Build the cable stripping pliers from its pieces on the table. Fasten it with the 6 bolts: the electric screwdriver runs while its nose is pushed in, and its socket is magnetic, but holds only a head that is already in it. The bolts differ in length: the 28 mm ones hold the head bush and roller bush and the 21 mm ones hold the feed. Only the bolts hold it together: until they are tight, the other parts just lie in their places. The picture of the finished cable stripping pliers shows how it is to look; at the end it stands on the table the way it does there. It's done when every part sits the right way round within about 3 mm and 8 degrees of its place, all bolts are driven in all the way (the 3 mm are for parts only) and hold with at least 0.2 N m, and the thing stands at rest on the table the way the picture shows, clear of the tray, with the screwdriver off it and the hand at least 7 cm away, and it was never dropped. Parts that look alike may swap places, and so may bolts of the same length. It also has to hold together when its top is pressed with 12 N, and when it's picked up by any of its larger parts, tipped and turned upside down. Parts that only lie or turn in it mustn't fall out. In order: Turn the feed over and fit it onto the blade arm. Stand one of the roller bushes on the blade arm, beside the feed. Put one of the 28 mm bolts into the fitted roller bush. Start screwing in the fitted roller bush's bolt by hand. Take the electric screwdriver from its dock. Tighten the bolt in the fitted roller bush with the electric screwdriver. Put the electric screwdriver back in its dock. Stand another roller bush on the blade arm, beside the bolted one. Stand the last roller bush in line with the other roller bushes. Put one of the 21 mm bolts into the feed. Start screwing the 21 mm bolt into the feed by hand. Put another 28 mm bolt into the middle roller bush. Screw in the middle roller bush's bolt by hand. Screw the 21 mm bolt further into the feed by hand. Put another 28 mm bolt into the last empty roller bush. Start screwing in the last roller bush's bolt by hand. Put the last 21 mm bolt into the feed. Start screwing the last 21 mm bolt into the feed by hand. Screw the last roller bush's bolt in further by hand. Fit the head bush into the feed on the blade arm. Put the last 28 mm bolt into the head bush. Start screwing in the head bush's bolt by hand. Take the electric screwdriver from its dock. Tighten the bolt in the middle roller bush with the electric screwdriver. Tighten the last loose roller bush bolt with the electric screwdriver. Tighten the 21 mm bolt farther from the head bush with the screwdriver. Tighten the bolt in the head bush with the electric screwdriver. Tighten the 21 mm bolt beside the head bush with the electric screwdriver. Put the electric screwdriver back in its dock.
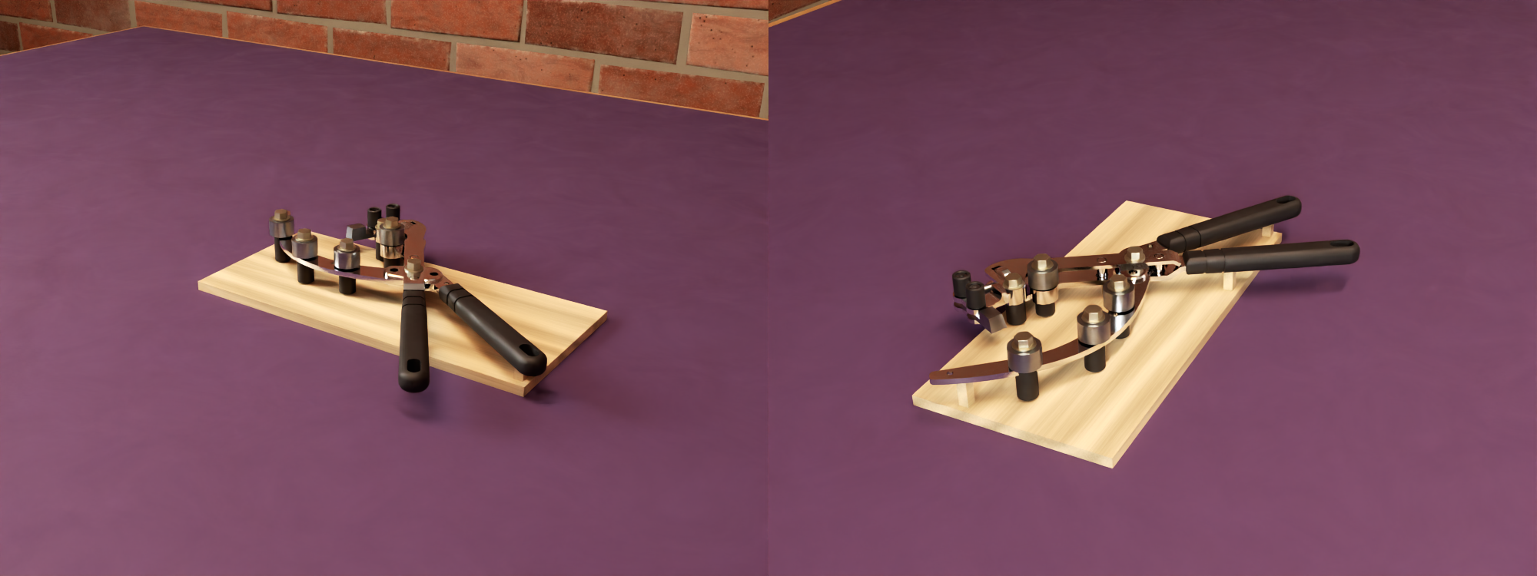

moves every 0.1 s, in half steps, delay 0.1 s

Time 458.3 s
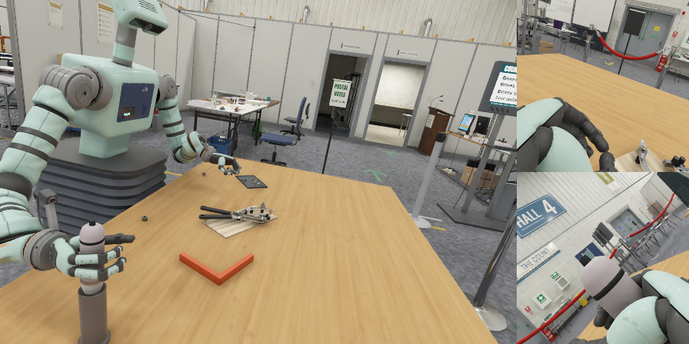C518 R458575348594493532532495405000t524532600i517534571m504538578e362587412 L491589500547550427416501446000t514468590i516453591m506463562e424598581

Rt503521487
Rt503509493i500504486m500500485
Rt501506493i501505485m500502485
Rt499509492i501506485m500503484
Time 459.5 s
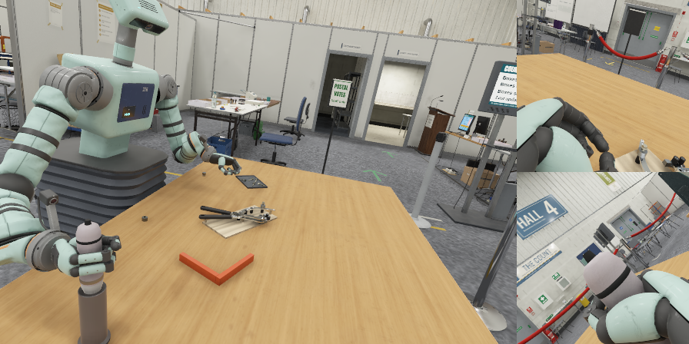C518 R459575348594492533532494406000t529552587i517531564m505531564e362588412 L491589499547550427416501446000t514468590i516453591m506463562e424599581

Rt499508495
Rt499509494i500508481m500506481
Rt499509493i501509482
Rt499510493m500506480
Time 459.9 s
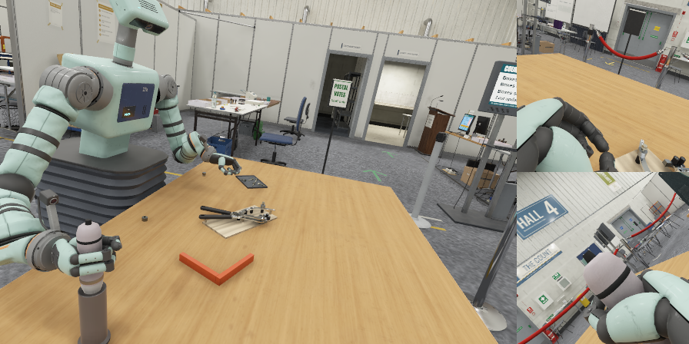C518 R459575348594492533533494406000t529553587i516531564m505530563e363588412 L491589499547550427416501446000t514468590i516453591m506463562e424599581

R494496503i501508481
R494492503
R494484503t499510493
R493472505m500506480
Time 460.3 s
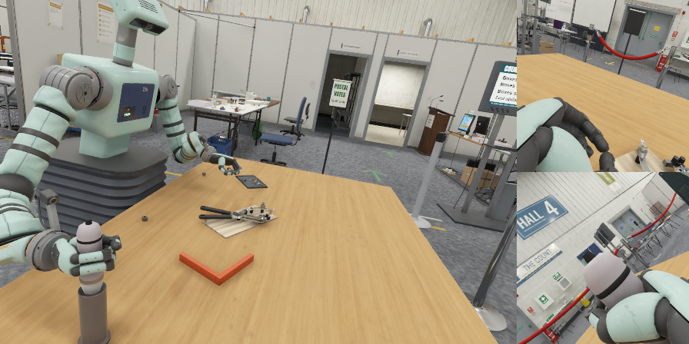C518 R459574348594492533533494406000t529553586i516530563m504530563e362587412 L491589499547550427416501446000t514468590i516453591m506463562e424599581

R494458503i501509481
R496448502m500507480
R499438499502502504500t499511493i501509480m500507480
R501428499503500506500m500507479
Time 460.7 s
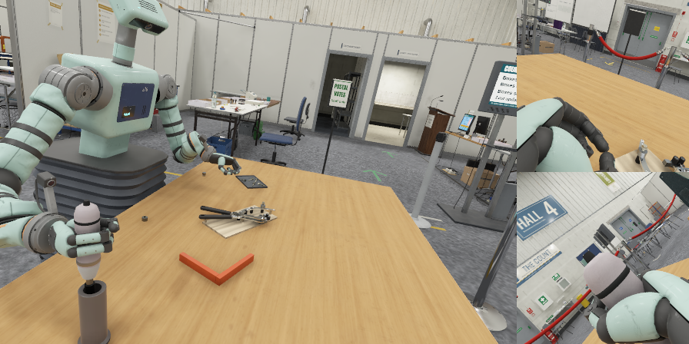C518 R458564348594493532532495405000t529554586i516530563m504529562e356580406 L490589500547550427416501446000t514468590i516453591m506463562e424599581

R500422500502500504500t498511492
R497422500502500504500i501509480
R499432501500500506500
R500448503500500506500
